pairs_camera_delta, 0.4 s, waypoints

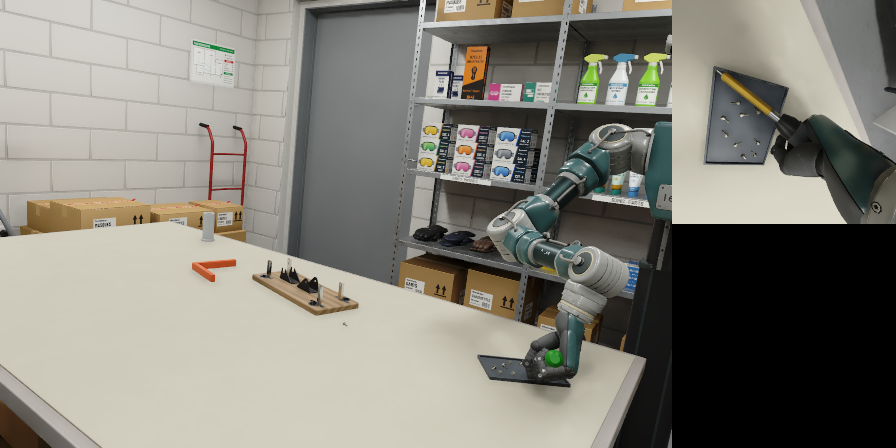R 325 262 920, -85 44 29, 37 89 -27, 0, tips 35 64 103, 20 38 67, 5 37 67, -9 33 63, -22 32 60. Base. Camera 420, 9 -98 -18

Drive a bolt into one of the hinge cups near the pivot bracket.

position x=-1 y=-14 z=+5 rotation rx=+4.3 ry=+3.5 rz=+12.2 thumb thumb_x=-1 thumb_y=+1 thumb_z=-1 index index_x=+1 index_y=+9 index_z=-11 middle middle_x=+0 middle_y=+8 middle_z=-8 ring ring_x=-1 ring_y=+10 ring_z=-9 little little_x=+0 little_y=+9 little_z=-11 | base forward=+0 left=+0 turn_left=+0.0
